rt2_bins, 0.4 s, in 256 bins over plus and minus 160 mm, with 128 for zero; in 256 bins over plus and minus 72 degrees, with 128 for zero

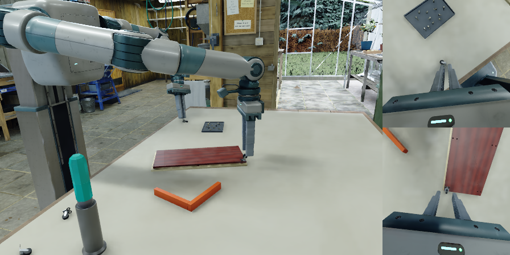R 772 -71 812, 0 0 -100, -36 93 0, 38. L 377 354 792, 20 -33 -92, -42 -88 22, 12. Base. Camera 882 -897 1156, -33 89 -30, 94 33 -5

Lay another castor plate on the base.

0 128 128 128 128 128 128 179 130 127 123 128 128 128 237 128 128 128
